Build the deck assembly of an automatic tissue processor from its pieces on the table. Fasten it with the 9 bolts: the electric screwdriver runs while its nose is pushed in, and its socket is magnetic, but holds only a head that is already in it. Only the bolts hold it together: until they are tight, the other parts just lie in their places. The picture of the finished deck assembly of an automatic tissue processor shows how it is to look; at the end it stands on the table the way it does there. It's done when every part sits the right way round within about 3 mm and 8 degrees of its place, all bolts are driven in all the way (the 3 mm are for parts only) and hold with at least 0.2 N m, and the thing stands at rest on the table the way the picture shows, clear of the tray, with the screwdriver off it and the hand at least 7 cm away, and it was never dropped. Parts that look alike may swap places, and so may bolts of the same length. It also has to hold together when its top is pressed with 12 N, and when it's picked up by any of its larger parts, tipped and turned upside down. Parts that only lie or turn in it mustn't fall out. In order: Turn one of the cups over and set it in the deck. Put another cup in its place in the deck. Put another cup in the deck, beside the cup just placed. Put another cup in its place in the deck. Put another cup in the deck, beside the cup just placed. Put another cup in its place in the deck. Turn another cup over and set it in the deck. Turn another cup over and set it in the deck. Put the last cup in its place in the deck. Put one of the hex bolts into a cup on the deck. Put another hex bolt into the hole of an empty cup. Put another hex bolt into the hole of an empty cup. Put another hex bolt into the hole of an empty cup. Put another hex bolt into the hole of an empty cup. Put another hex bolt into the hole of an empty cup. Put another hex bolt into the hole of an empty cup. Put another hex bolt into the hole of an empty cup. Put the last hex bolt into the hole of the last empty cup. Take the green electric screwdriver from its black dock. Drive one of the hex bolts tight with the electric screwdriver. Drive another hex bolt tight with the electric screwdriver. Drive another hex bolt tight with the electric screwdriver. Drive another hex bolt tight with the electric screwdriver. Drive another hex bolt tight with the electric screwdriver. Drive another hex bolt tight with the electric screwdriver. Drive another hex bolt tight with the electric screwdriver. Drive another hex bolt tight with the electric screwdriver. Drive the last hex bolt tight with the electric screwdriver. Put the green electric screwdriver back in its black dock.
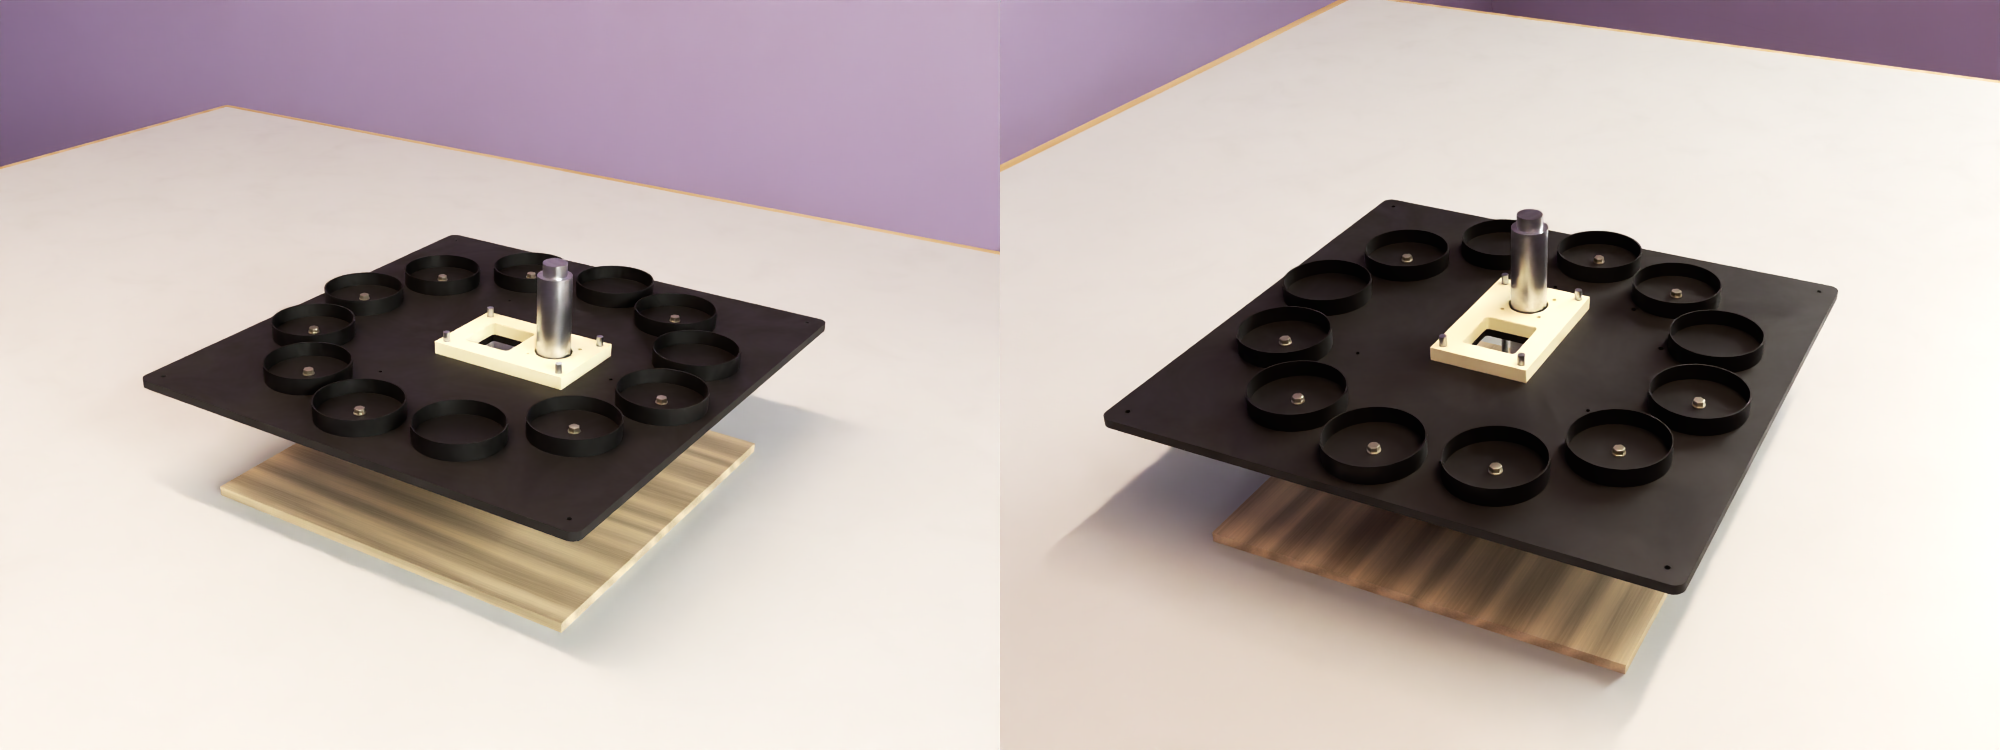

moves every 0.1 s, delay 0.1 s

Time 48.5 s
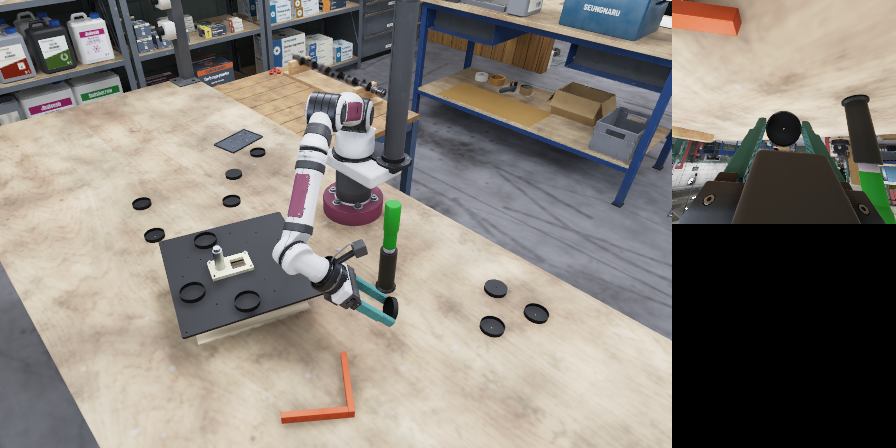C537 R527683417569572507488502599051

R455487501499499519500
R454488502499499520500
R454488502498500520500
R453487501498500520500
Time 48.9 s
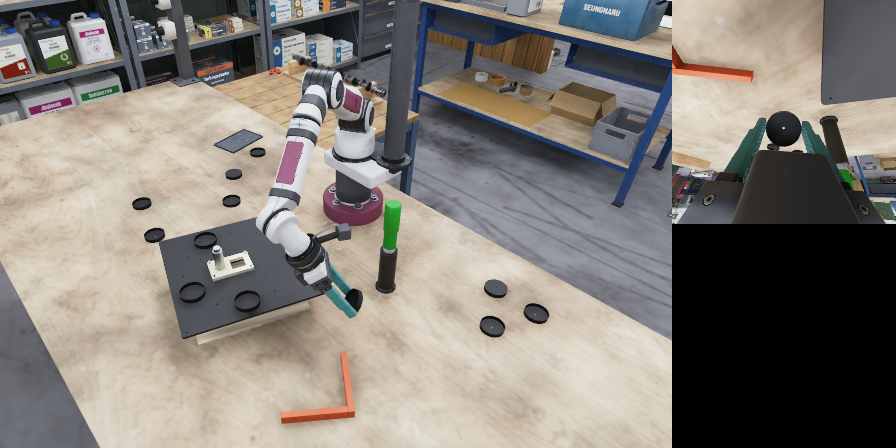C537 R507677418547588504487502599051

R452487500498500519500
R452487500498500519500
R452487501498500520500
R453489500498500520500
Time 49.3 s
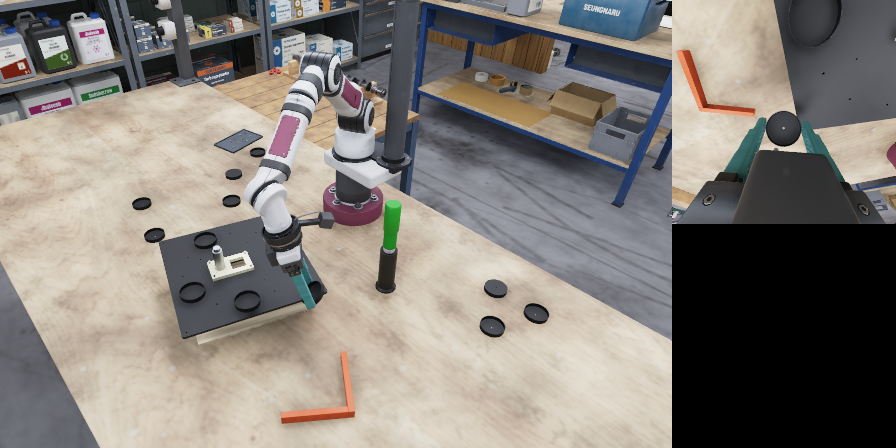C537 R487671418521598501487502599051

R453492500498500520500
R452495501499500520500
R453497501498500520500
R453499500498500520500
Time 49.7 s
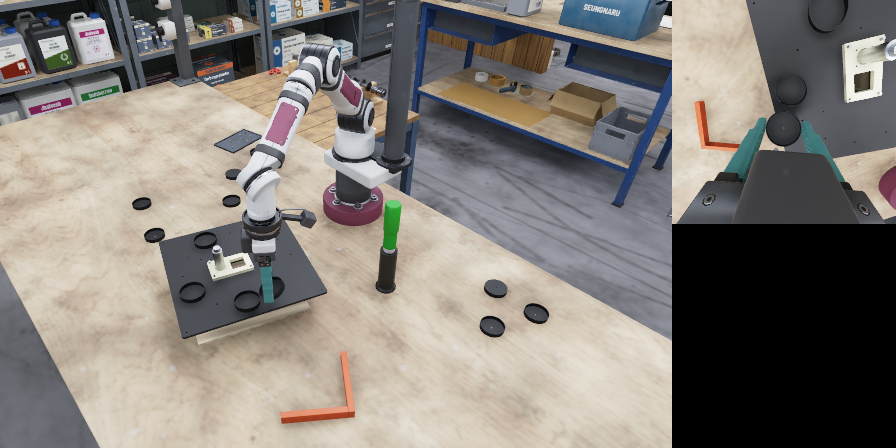C537 R467668418493600498487501599051

R454501500498500520500
R455504500498500520500
R462507501498499517500
R472510500498499513500
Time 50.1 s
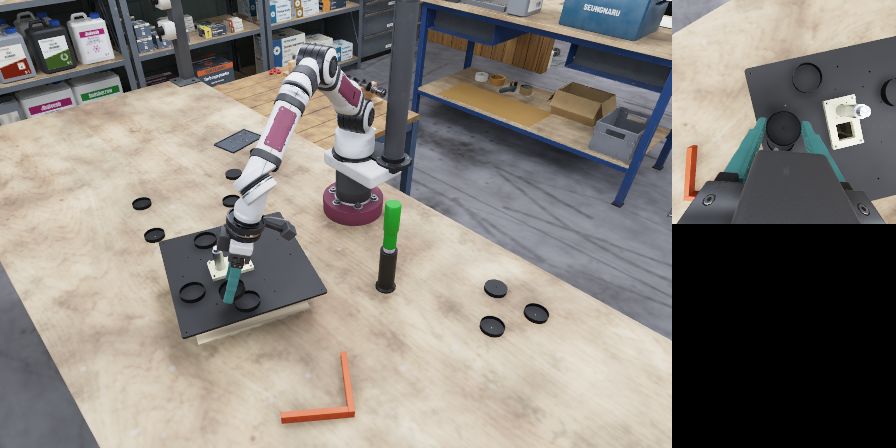C537 R448670418467594495486501599051

R482511500499500508500
R492509500500500504500
R497506500
hold
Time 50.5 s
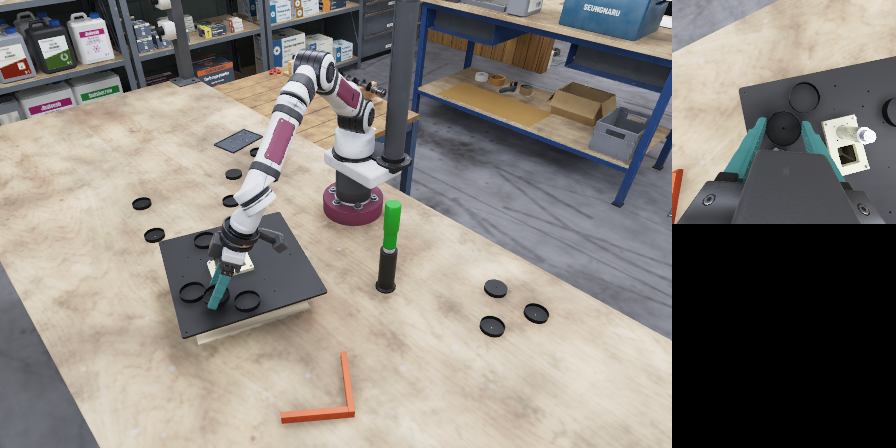C537 R441674418457590494486500599051

R500501500
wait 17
R500501499
R500503499
R500505499
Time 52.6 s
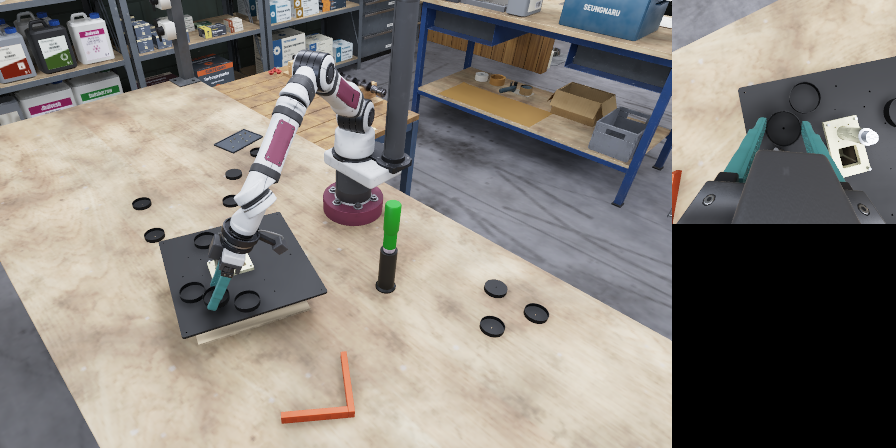C537 R441674418457590494486500599051

R500506499
R500506499
R500504499
R500503499
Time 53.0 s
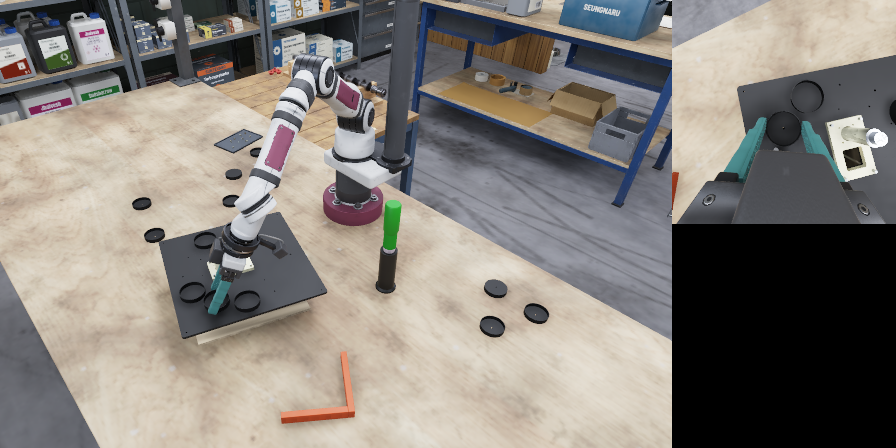C537 R441677418457590494486500599051

hold
R500501500500501500515
R500501500500501500508
R500501500500500500500
